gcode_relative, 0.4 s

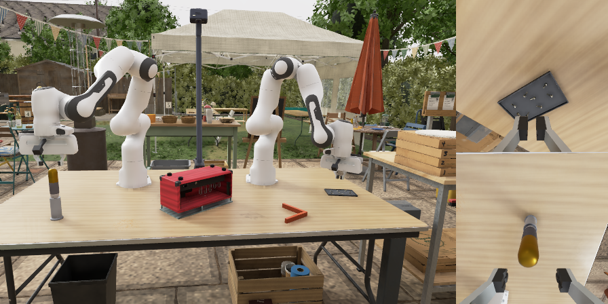R 498 -599 990, 1 0 -100, -1 -100 0, 60. L 316 696 860, 0 0 -100, -70 -71 0, 10. Camera 1767 -82 1281, -97 14 -19, 13 99 2

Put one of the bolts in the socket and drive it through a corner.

T1 G91 G1 X0.9 Y3.8 Z-29.3
T2 G91 G1 X0.0 Y0.0 Z0.0 A0.0 B0.0 C0.0 S9.9
